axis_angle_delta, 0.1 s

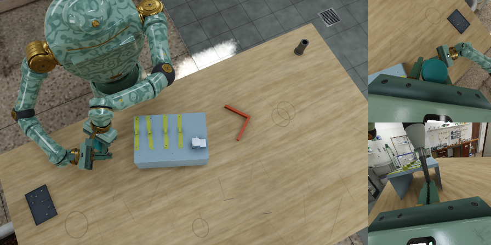R 554 -163 107, 41 91 0, 91 -41 0, 3. L 561 -163 274, 26 -38 -89, -82 -57 0, 34. Base. Camera 943 8 1384, -29 13 -95, 43 90 0

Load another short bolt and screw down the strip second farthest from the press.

right position: -0.1 -0.1 0.0; rotation: -0.34 -0.92 0.20 0.1; gripper: 0.0
left position: 0.0 0.0 0.1; rotation: -0.44 -0.87 0.24 0.1; gripper: 0.0
base: 0.0 0.0 0.0
